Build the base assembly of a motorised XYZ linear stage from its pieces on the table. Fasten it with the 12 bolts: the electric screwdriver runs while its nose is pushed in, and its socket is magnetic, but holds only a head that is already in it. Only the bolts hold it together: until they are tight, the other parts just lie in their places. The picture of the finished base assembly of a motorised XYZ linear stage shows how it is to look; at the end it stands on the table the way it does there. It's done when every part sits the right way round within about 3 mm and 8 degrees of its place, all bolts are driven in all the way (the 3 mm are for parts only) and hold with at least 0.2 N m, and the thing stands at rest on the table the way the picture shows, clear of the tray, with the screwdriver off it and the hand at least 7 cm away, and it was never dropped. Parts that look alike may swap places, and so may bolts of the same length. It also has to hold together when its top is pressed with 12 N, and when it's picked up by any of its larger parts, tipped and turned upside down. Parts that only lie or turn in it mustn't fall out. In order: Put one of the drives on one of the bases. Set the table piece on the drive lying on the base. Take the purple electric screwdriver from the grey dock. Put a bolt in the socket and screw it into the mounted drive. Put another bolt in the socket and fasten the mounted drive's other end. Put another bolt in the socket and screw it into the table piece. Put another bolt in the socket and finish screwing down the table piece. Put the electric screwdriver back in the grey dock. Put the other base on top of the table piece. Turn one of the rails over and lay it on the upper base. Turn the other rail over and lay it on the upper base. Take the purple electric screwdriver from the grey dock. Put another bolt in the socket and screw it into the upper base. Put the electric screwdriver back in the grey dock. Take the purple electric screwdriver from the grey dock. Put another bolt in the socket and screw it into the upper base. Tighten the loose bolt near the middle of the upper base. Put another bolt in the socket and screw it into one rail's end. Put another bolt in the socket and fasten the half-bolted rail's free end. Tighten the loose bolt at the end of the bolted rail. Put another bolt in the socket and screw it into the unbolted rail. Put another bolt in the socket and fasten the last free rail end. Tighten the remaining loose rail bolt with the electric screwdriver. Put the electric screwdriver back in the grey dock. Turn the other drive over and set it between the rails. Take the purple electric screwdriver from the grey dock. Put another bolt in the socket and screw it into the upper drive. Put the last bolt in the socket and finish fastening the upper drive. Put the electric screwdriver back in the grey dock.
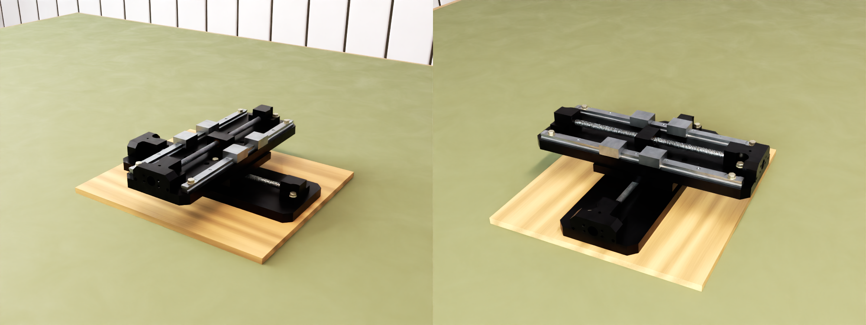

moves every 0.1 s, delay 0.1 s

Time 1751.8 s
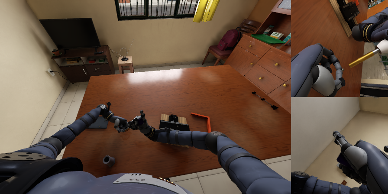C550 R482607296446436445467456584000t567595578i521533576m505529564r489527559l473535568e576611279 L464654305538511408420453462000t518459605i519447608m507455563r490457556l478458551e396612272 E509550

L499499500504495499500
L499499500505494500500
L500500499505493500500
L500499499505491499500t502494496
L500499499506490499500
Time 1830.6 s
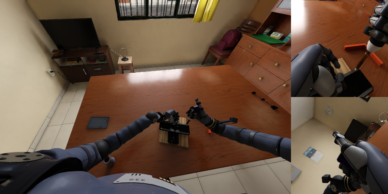C550 R556614320406473481484488598000t568595578i521533575m505529564r489527558l473535568e627577256 L555655326572561468459500409003t517466606i518440608m506456574r490460566l478461560e443628274 E509550

R501500500
hold
R500501500
R499501500
R498501500
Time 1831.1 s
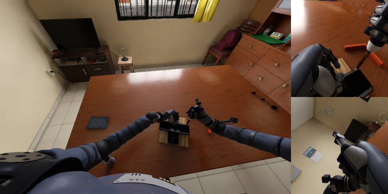C550 R556614320406473481484488598000t568595578i521533575m505529564r489527558l473535568e627577256 L555655326572561468459500409003t517466606i518440608m506456574r490460566l478461560e443628274 E509550

R498501500
hold
hold
R500501500
R501502500
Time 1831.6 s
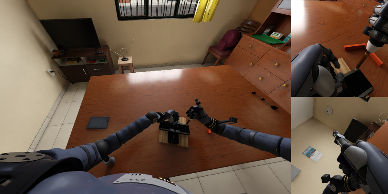C550 R555615320405474481483488598000t568595578i521533576m505529564r489527558l473535568e628577256 L555655326572561468459500409003t517466606i518440608m506456574r490460566l478461560e443628274 E509550

hold
R501502500
hold
hold
hold
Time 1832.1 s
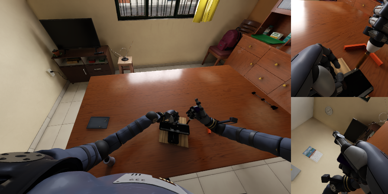C550 R556615320405474481483488598000t568595578i521533576m506529564r489527558l473535568e628577256 L555655326572561468459500409003t517466606i518440608m506456574r490460566l478461560e443628274 E509550

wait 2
R500501500
R501498500e501497502
R501497500
R500497500
hold
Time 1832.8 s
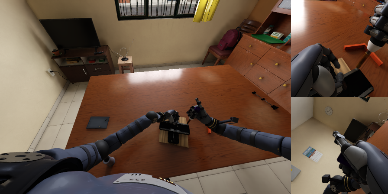C550 R556614319405474481484488598000t568595578i521533575m505529564r489527558l473535568e628576256 L555655326572561468459500409003t517466606i518440608m506456574r490460566l478461560e443628274 E509550

hold
hold
hold
hold
hold
hold
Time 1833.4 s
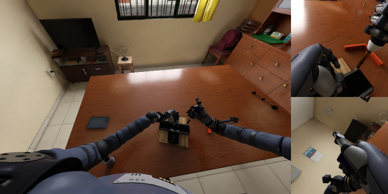C550 R556613319406473481484488598000t568595578i521533575m505529564r489527558l473535568e628576256 L555655326572561468459500409003t517466606i518440608m506456574r490460566l478461560e443628274 E509550

hold
hold
hold
hold
hold
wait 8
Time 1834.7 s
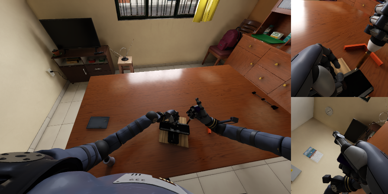C550 R556613319406473481484488598000t568595578i521533576m505529564r489527558l473535568e628576256 L555655326572561468459500409003t517466606i518440608m506456574r490460566l478461560e443628274 E509550

hold
hold
hold
hold
hold
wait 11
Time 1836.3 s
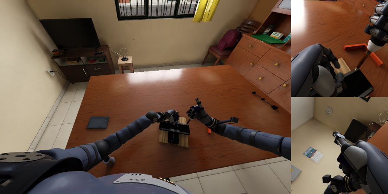C550 R556613319406473481484488598000t568595578i521533576m505529564r489527558l473535568e628576256 L555655326572561468459500409003t517466606i518440608m506456574r490460566l478461560e443628274 E509550

hold
hold
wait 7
R500500500
R500501500
hold
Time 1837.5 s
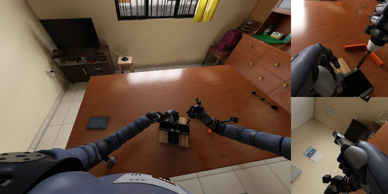C550 R556614320406473481484488598000t568595578i521533576m505529564r489527558l473535568e628576256 L555655326572561468459500409003t517466606i518440608m506456574r490460566l478461560e443628274 E509550

R499501500
R499501499
R499501499
R500501500r500502495
hold
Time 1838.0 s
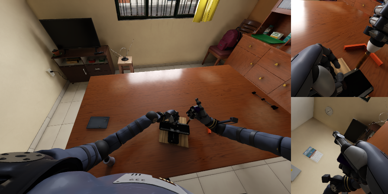C550 R556614319405474481484488598000t568595578i521533576m505529564r489527558l473535568e628576257 L555655326572561468459500409003t517466606i518440608m506456574r490460566l478461560e443628274 E509550

R501501501
hold
R500501501
R499501500
hold
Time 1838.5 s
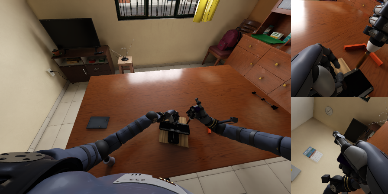C550 R556614320405474481483488598000t568595578i521533575m506529564r489527558l473535568e628576257 L555655326572561468459500409003t517466606i518440608m506456574r490460566l478461560e443628274 E509550

R499501499
R500501499
R500501498
R501501498
hold
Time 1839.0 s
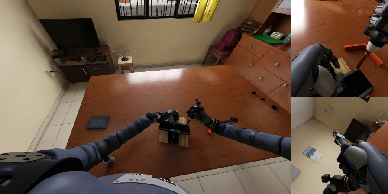C550 R556614319405474481483488598000t568595578i521533575m506529564r489527558l473535568e628576256 L555655326572561468459500409003t517466606i518440608m506456574r490460566l478461560e443628274 E509550

R502502500
hold
R501501501
hold
R501501502
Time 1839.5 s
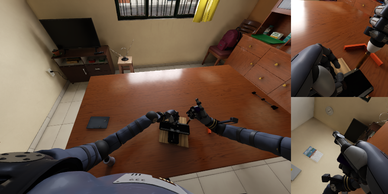C550 R556614319406474481483488598000t568595578i521533575m506529564r489527558l473535568e628576257 L555655326572561468459500409003t517466606i518440608m506456574r490460566l478461560e444628274 E509550

hold
R500501502
hold
R499501501
hold
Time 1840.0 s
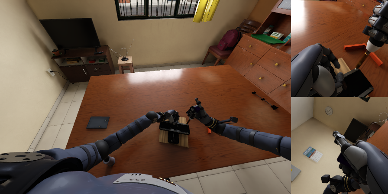C550 R556614320405474481483488598000t568595578i521533575m506529564r489527558l473535568e628576257 L555655326572561468459500409003t517466606i518440608m506456574r490460566l478461560e443628274 E509550

hold
R499500500
hold
R499500499
R499500498
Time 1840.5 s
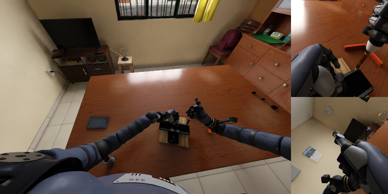C550 R555614320405474481484488598000t568595578i521533575m506529564r489527558l473535568e628576257 L555655326572561468459500409003t517466606i518440608m506456574r490460566l478461560e443628274 E509550

R499500498
R499500498
hold
R501501500
hold
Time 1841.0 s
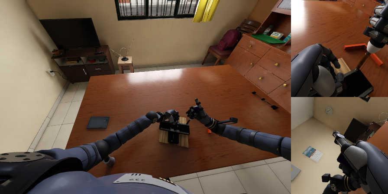C550 R555614319405474481483488598000t568595578i521533575m506529564r489527558l473535568e628576256 L555655326572561468459500409003t517466606i518440608m506456574r490460566l478461560e443628274 E509550

R501501501
hold
hold
hold
R501501500
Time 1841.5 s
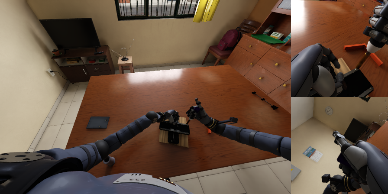C550 R556614319405474481483488598000t568595578i521533575m506529564r489527558l473535568e628576257 L555655326572561468459500409003t517466606i518440608m506456574r490460566l478461560e443628274 E509550

hold
hold
hold
R501499500
R501497500
R501496501
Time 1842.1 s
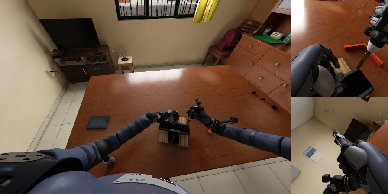C550 R556614319405474481483488598000t568595578i521533575m506529564r489527558l473535568e628576256 L555655326572561468459500409003t517466606i518440608m506456574r490460566l478461560e443628274 E509550

hold
R499498500
hold
hold
hold
hold
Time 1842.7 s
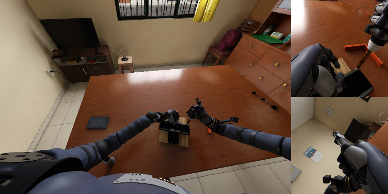C550 R556613319406473481484488598000t568595578i521533575m506529564r489527558l473535568e628576256 L555655326572561468459500409003t517466606i518440608m506456574r490460566l478461560e443628274 E509550

hold
hold
hold
hold
hold
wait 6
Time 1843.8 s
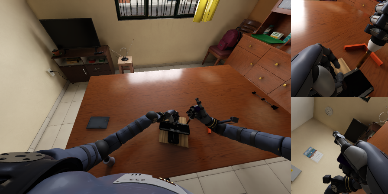C550 R556613319406473481484488598000t568595578i521533575m506529564r489527558l473535568e628576256 L555655326572561468459500409003t517466606i518440608m506456574r490460566l478461560e443628274 E509550

hold
hold
hold
hold
hold
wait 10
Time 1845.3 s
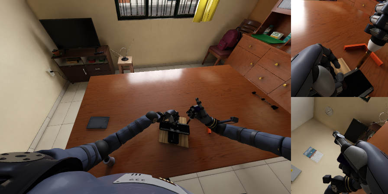C550 R556613319406473481484488598000t568595578i521533575m506529564r489527558l473535568e628576256 L555655326572561468459500409003t517466606i518440608m506456574r490460566l478461560e443628274 E509550

hold
hold
hold
hold
hold
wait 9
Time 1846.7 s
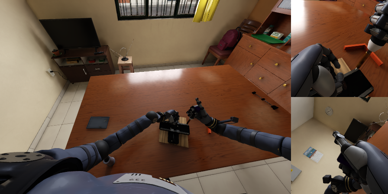C550 R556613319406473481484488598000t568595578i521533575m506529564r489527558l473535568e628576256 L555655326572561468459500409003t517466606i518440608m506456574r490460566l478461560e443628274 E509550

hold
hold
R501500500
hold
R500501499
R500501499
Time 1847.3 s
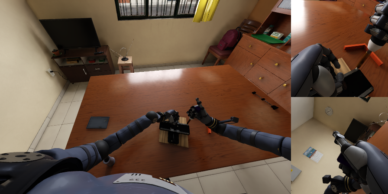C550 R556613320406473481484488598000t568595578i521533575m506529564r489527558l473535568e628576256 L555655326572561468459500409003t517466606i518440608m506456574r490460566l478461560e443628274 E509550

R500501500
R500501500
hold
R501500500
hold
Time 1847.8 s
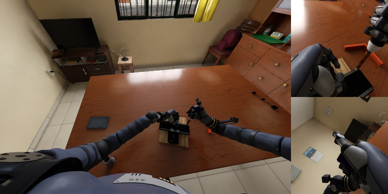C550 R556614319406473481483488598000t568595578i521533575m506529564r489527558l473535568e628576256 L555655326572561468459500409003t517466606i518440608m506456574r490460566l478461560e443628274 E509550

hold
R499500500
hold
R498499500
R498499500
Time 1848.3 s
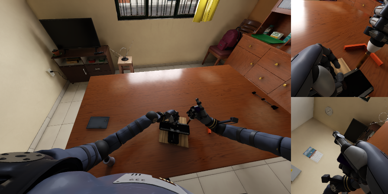C550 R556614320406473481484488598000t568595578i521533575m506529564r489527558l473535568e628576256 L555655326572561468459500409003t517466606i518440608m506456574r490460566l478461560e443628274 E509550

R498500499
hold
hold
R500499500
R501500500
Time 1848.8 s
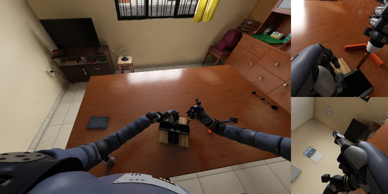C550 R556614319406473481484488598000t568595578i521533575m506529564r489527558l473535568e627576256 L555655326572561468459500409003t517466606i518440608m506456574r490460566l478461560e443628274 E509550

hold
R500500500
hold
hold
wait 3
R500500500
